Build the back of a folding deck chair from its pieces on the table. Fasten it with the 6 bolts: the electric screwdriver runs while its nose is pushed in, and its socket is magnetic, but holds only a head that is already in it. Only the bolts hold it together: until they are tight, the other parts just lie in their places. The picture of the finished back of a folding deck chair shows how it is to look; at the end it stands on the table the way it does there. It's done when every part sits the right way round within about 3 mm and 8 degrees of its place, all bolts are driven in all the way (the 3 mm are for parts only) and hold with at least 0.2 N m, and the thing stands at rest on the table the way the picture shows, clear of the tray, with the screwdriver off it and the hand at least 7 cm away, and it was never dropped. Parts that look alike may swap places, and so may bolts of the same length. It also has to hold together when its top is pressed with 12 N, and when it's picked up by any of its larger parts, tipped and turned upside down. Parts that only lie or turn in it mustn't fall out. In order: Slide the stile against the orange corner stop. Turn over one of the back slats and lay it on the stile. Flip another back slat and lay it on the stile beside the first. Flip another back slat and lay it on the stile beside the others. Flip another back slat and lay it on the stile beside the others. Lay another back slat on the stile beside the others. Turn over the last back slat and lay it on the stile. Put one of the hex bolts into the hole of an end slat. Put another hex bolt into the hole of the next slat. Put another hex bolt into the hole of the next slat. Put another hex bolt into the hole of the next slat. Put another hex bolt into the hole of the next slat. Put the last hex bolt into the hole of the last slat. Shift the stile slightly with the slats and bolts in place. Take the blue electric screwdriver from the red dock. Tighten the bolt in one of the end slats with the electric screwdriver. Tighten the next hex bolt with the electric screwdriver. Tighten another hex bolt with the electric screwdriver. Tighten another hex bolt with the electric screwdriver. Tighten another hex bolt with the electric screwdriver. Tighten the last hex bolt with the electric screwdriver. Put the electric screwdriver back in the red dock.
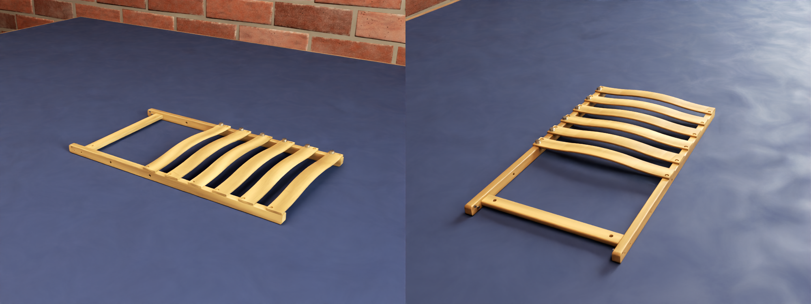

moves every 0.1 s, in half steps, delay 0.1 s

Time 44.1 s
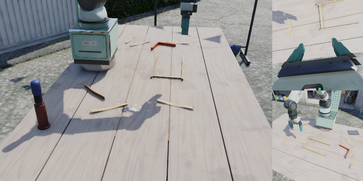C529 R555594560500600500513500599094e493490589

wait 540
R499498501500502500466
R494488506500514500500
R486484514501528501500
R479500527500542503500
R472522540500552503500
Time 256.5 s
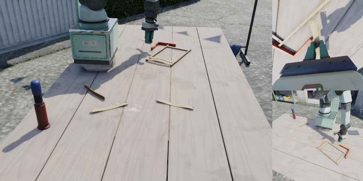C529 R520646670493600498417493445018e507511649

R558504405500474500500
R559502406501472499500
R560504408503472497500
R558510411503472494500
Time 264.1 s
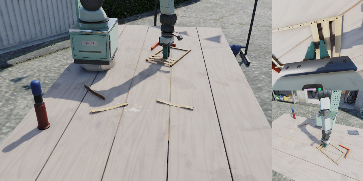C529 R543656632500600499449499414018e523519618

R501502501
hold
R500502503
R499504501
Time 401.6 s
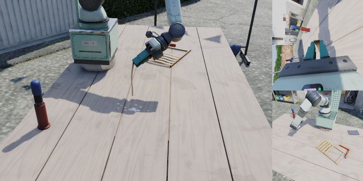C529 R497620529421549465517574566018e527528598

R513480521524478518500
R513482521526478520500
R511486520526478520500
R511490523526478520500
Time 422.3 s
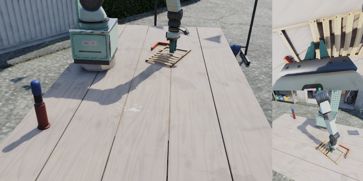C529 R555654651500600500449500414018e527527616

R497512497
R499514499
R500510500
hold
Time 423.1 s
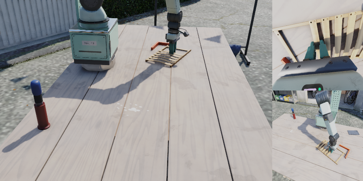C529 R555657651500600500449500414018e528529617

R500502503
hold
R497502500
hold
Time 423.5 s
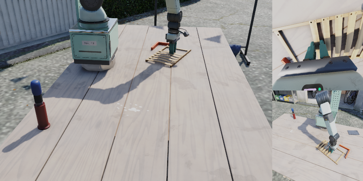C529 R555657651500600500449500414018e528529617

R499502499
hold
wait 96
R499504499500500500515
R499504499500500500505
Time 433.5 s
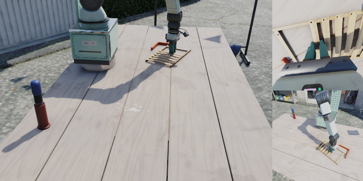C529 R555657651500600500449500414018e528529617

hold
hold
R501496501
R499480504501498501500
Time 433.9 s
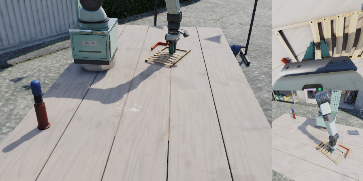C529 R555658651500600500449500414023e528530617

R493464510501494504500
R469458528506488508500
R441460551509482511540
R415470563507480513540
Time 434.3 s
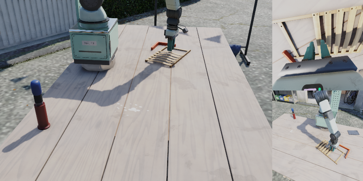C529 R551651655496600503454501411023e527526615

R404480568509480511540
R406490564509482508540
R410492565507482507540
R413492565506484506533
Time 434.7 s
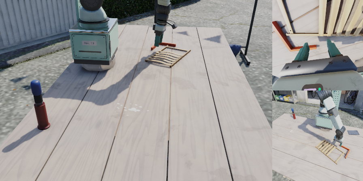C529 R531647669489599507467503406068e524522619

R410494563504484504500
R403492564503484503500
R401490563504484501500
R401490560503486500500
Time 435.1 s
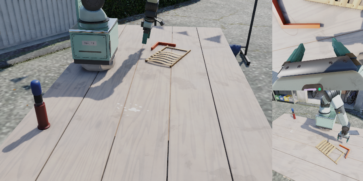C529 R512645682485599508478505403094e520519632

R398492557503486500500
R397494558501486499500
R398494560501486496500
R400496558501484496500
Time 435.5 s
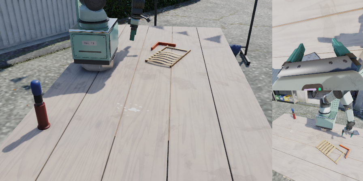C529 R491644694485599508488507401094e510515648

R404498554501484496500
R407498554500484494500
R408494556499484493500
R405498553497482492500
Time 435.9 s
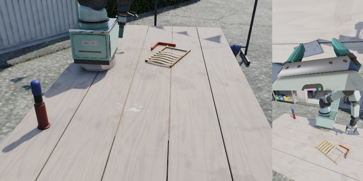C529 R470643706489599507500507400094e494512666

R405504553496482490500
R411510553494482489500
R425512547494482489500
R448518533496484490500
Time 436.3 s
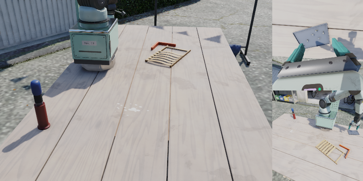C529 R452644717495600502513503401094e478514679

R466522523497486492500
R487516510
Re487504507
R500500500500500500500
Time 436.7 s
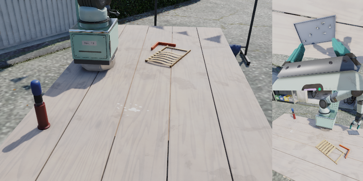C529 R446647721500600500521500402094e470519685

R500500500
hold
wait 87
R500500500499502504460
R501498501497506517460
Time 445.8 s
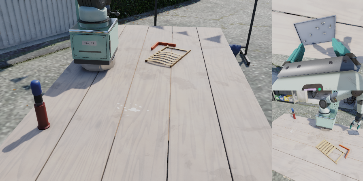C529 R445647721500600500521500402094e469519685

R503498506496512530460
R504502513495518540460
R504508516495522548460
R507510516496524552463
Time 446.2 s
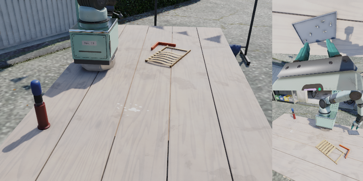C529 R446647722482598498513500401050e485525682

R509512517497524554500
R506512520500524551500
R506514520503524548500
R504514516504520544500
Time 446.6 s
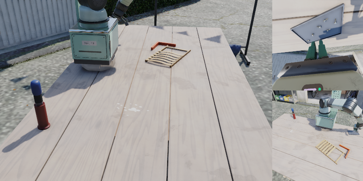C529 R447650726447585502496500400013e510547671

R504516510504516533500
R503518506503510520500
R500516503503506511500
R500510500
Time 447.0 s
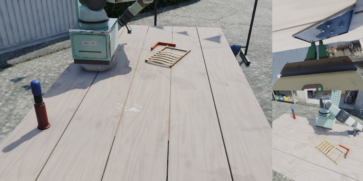C529 R448653728429570511485500401013e519565661

hold
hold
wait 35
R500502500
R501506501
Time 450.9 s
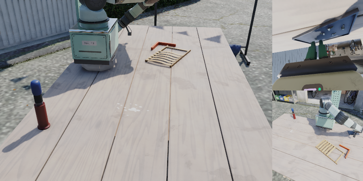C529 R448654728428568512484500401013e520568660

R501508501
R500508500
R500506500
R501506501
